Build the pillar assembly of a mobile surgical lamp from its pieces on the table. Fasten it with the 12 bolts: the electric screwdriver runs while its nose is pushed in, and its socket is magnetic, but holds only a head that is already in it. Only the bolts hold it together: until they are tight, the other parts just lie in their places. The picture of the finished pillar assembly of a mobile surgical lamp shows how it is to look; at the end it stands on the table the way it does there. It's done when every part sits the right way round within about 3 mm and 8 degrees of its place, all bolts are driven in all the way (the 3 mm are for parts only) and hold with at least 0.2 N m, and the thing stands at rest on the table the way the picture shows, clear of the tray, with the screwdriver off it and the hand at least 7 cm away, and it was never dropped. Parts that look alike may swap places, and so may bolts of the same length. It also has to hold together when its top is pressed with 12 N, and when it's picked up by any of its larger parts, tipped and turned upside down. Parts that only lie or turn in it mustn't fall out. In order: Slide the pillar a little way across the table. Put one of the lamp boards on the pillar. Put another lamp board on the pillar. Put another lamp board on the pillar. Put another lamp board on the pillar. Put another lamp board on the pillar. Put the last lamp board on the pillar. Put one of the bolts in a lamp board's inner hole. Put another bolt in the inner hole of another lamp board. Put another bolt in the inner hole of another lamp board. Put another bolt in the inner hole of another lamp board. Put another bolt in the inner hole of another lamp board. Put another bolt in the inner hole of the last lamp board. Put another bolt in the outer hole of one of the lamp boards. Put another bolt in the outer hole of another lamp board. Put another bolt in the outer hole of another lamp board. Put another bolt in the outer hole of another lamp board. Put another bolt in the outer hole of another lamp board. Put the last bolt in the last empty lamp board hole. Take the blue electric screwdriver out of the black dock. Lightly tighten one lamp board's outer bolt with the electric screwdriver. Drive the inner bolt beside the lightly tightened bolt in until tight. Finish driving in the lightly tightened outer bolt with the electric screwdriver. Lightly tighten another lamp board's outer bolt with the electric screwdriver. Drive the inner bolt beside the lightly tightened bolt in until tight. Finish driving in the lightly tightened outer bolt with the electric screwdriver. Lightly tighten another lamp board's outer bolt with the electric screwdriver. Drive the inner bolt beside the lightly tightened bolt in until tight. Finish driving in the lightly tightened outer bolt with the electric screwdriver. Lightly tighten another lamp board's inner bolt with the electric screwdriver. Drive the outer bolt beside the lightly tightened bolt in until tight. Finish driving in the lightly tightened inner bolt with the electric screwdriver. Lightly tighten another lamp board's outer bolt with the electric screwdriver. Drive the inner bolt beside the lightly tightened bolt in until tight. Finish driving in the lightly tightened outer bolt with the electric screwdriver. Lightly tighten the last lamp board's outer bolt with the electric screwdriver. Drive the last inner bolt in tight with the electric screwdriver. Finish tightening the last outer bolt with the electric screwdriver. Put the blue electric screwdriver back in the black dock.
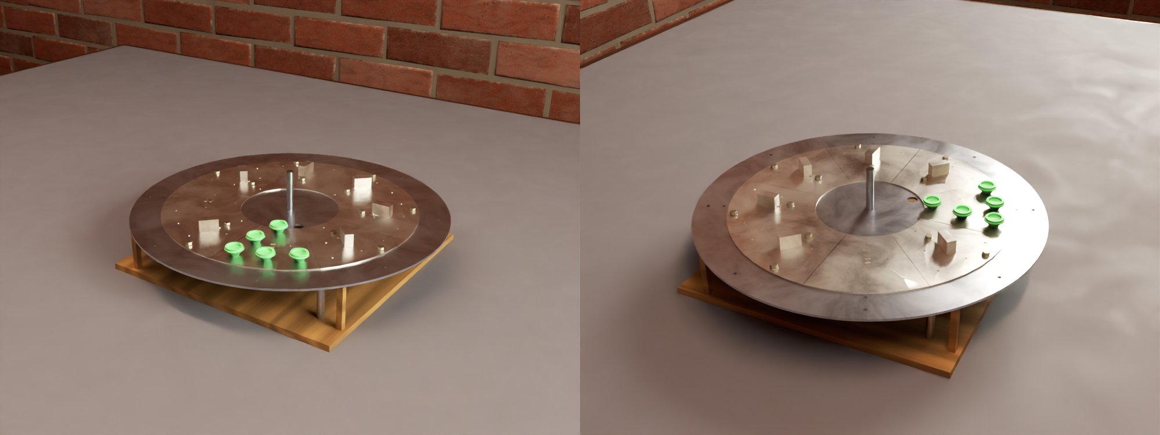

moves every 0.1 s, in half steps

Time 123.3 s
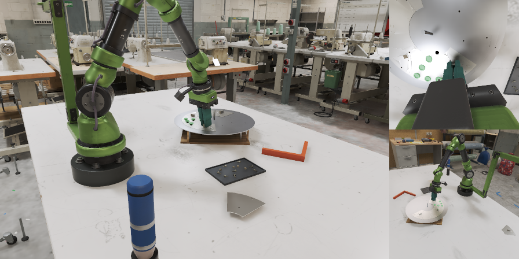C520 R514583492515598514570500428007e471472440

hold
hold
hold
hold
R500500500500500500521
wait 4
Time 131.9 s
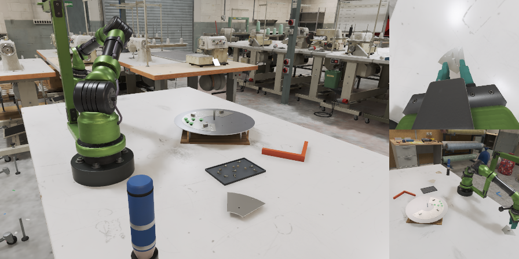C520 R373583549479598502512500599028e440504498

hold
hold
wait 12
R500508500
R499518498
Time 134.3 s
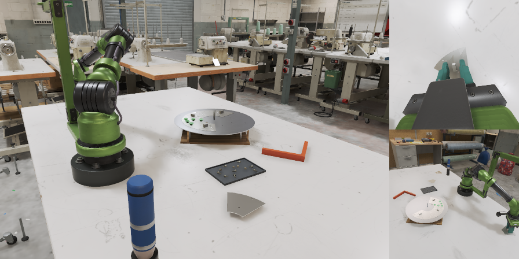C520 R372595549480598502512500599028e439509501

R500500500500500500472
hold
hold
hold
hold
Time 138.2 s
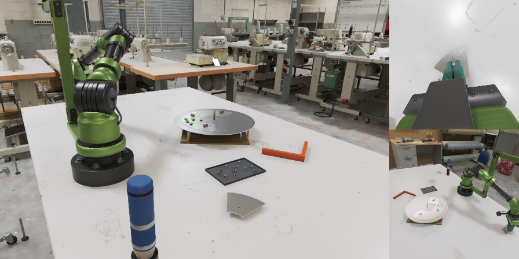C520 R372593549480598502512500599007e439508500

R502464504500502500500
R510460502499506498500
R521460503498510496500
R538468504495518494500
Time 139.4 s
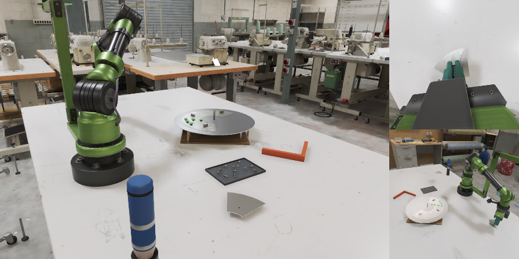C520 R403578549493600498562505579007e450494490

R568488493494536492500
R568492493495536494500
R572494492495536494500
R572492492495536494500
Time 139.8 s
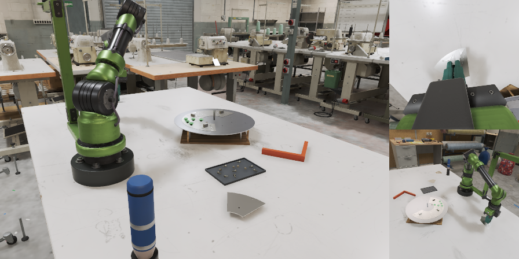C520 R417577548497600496579505561007e454490486

R572492492496536493500
R571494490496536493500
R573494489497536495500
R571494490497536495500
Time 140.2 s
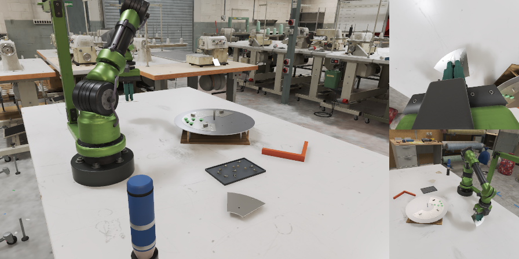C520 R435575545501600493594502534007e458487481

R572494492497536495500
R572494492500536496500
R573494491500536496500
R571496490500536496500
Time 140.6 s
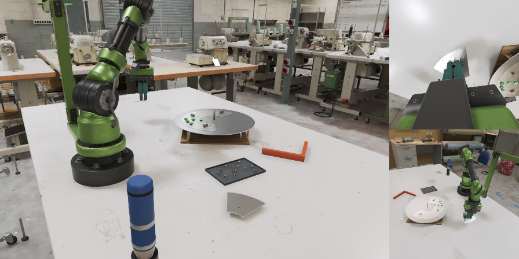C520 R450574543502600492600498507007e462485477

R571496490500536496500e521496483
R574494488501536493500
R576492487502536495500
R576492487502536495500
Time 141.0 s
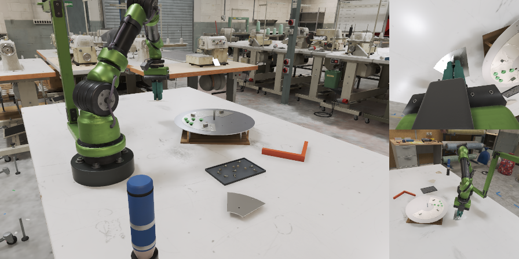C520 R466572540504600492598495479007e466483474

R574492488502538495500
R570492488502538495500
R570496488505536496500
R572496487505536496500
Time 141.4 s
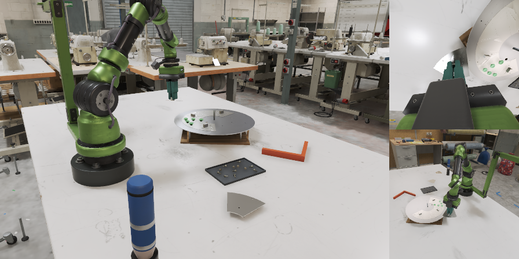C520 R482571538505600493588492453007e469483471

R571494485504536494500
R570494484504536494500
R570494484506536495500
R573494484506536495500
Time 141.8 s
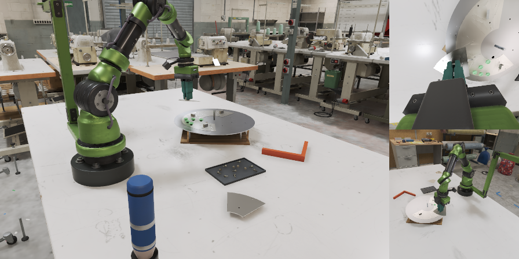C520 R498570534507600495571491430007e472483468

R575494485505536493500
R574496484505534493500
R573498482506534495500
R571500481506536495500
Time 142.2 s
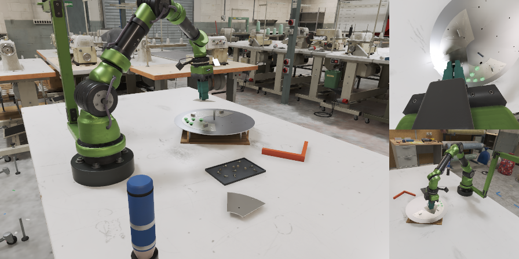C520 R512569531511599496552491415007e476484467

R571500481507536492500
R572500478507536492500
R572500478508534494500e524510490
R571502476508534494500
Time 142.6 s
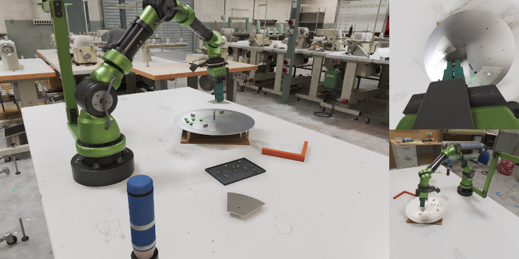C520 R530569526515599499524495403007e480486466

R566504476507534492500
R557512479507528492500
R543520483505520493500
R528528489503514496500
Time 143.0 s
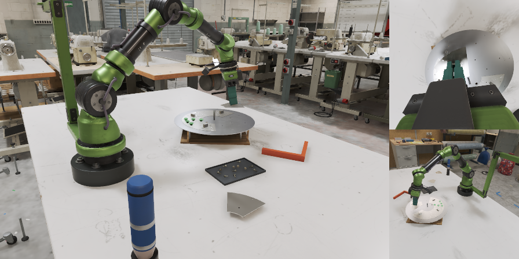C520 R542571521520598500503499400007e484488465

R513532494502508499500
R504526498
R500518500
R498510501
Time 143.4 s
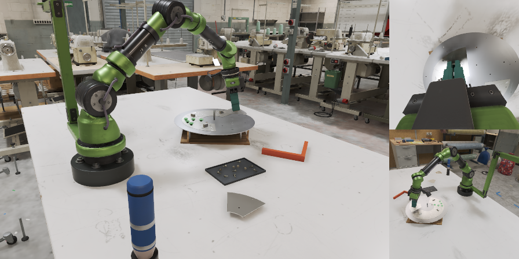C520 R544577521520598500499500400007e485491466

hold
hold
hold
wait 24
R503504501
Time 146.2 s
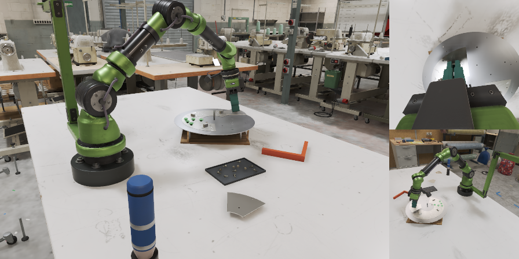C520 R544577521520598500499500400007e485491466

R503510501
R504518500
R504522500
R503520501
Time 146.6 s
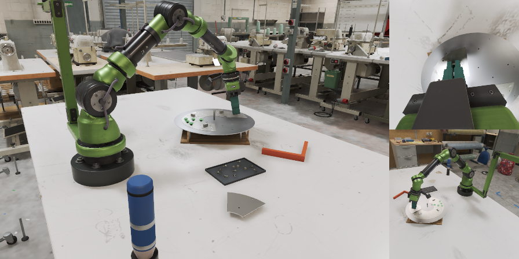C520 R544581521520598500499500400007e486492467

R501514502
R500506500
R499502498
R497500499
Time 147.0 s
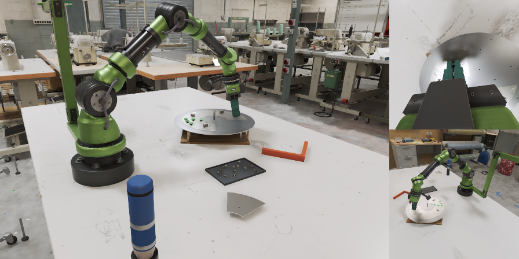C520 R544583521520598500499500400007e487493467

hold
R497500499
hold
hold
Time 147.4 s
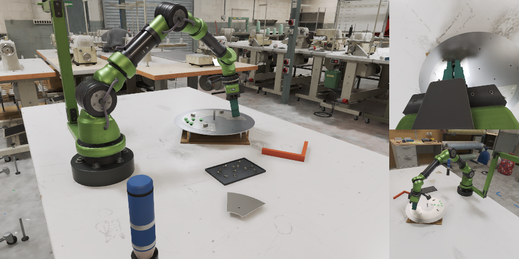C520 R544583520520598500499500400007e487493467

hold
hold
R500500500500500500521
hold
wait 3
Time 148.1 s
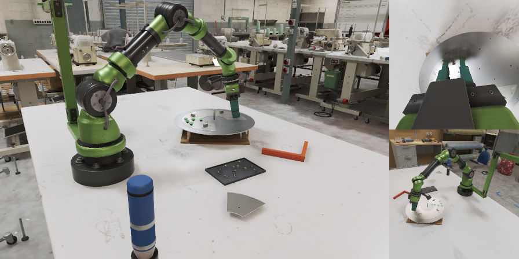C520 R544583520520598500499500400028e487493467

hold
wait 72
R498494501
R498486501
R500474500
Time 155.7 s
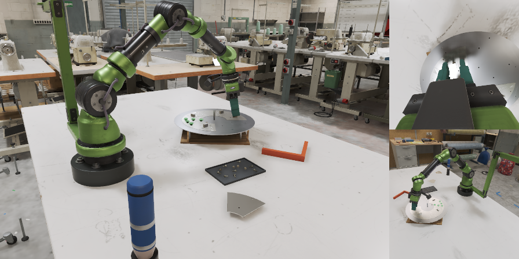C520 R544580521520598500499500400028e486492467

R501464497500502500500
R500460487500506500500
R499464471500512500500
R493476450501520502500
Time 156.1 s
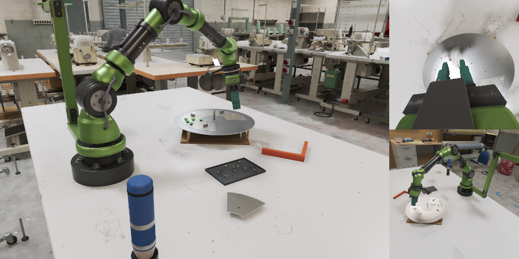C520 R544573517520598499494500400028e484488464

R489488432499526503500
R489500419499532503500
R490506411499536503500
R494506410501538502500
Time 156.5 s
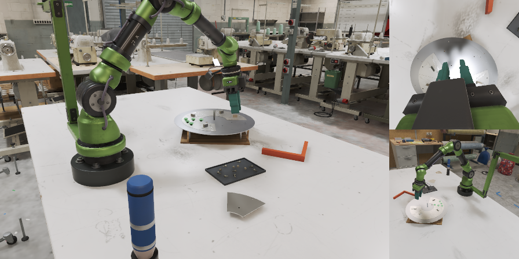C520 R541572501518598495472500404028e479481457

R492504410502538504500
R492502410500536504500
R494502410499536503500
R493502412501536502500e487484464
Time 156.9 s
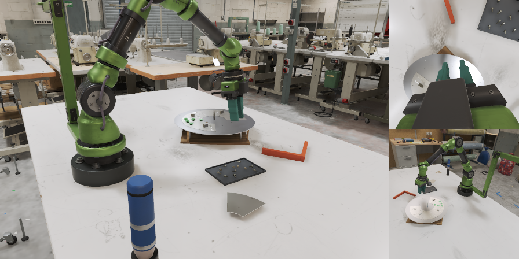C520 R539573478514599491443500418028e475476450

R491504413501536502500
R491504413501536502500
R490502411502536504500
R493502412502538504500
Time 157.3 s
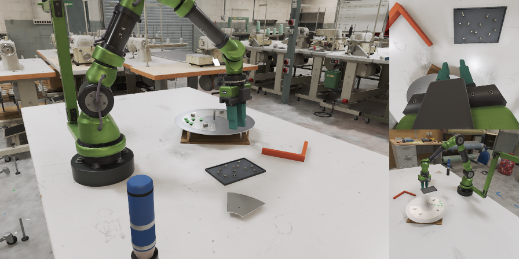C520 R537574459509599489423500437028e473473443

R492502415501538502500
R491502413501536502500
R492502410503536501500
R492502410503536501500
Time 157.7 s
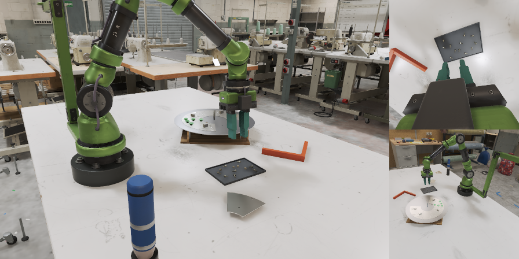C520 R535574440505599489408501461028e470472438

R490502411501536502500
R492500410501536502500
R492502410503536501500
R491502413503536501500
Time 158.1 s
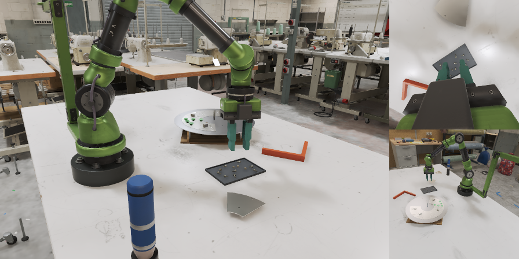C520 R533574421501599490401500487028e470471433

R489502414502536499500
R491502413502536499500
R490502411503536501500
R488502412503538501500
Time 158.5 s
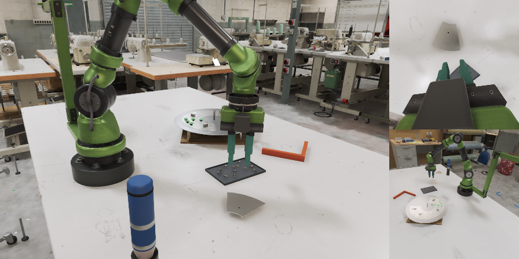C520 R531575401499600492401500515028e472472428

R488502412502538499500
R491502413500536500500
R492504410502536499500
R494504410502536499500
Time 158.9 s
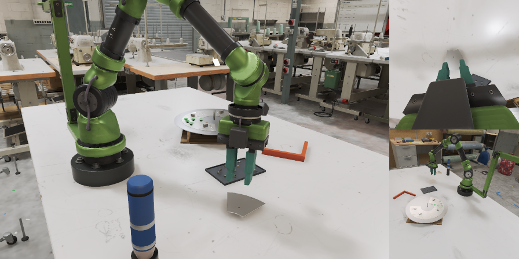C520 R529576382497600494409500542028e477475423

R493502412502536499500
R494502414501536497500e518518460
R493502412501536497500
R494502411502536499500
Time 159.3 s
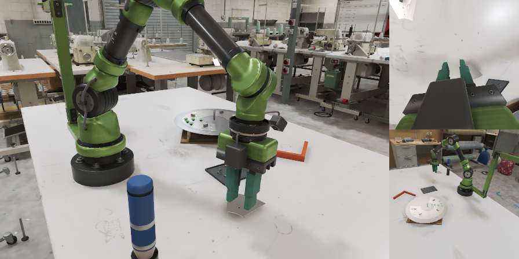C520 R527576363497600497424500565028e481479414

R495502413502536499500e536534469
R494502414501536497500e543540479
R494502414501536497500e545548478
R495504413501536497500e546556471
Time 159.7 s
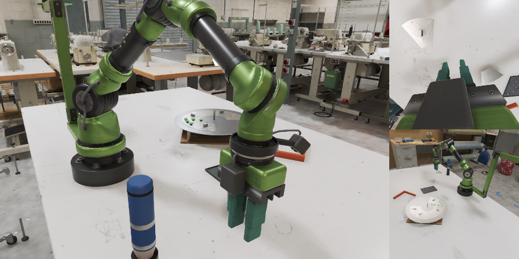C520 R526576344497600499445499584028e490488407

R494504411499536498500e545564465
R494504411499536498500e537570457
R493506412501536497500e529574450
R493512421500532496500e520572450
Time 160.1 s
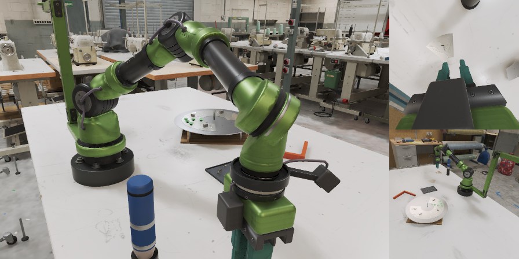C520 R525577325499600500470500595028e499503398

R492518435498528496500e511566454
R495522453499520498500e507554465
R498526470499512498500
R499524485499506498500e506528490
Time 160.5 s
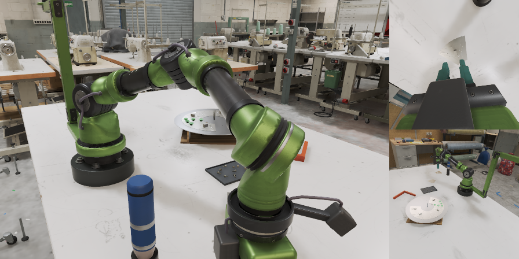C520 R524582316500600500482500598028e500515389

R500518496
hold
hold
hold
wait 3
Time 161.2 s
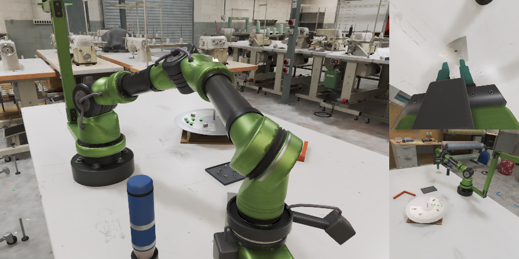C520 R524584316501600500483500598028e501518389

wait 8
R498502501
R495510504e507510505
R494520505
R491534509e515518513
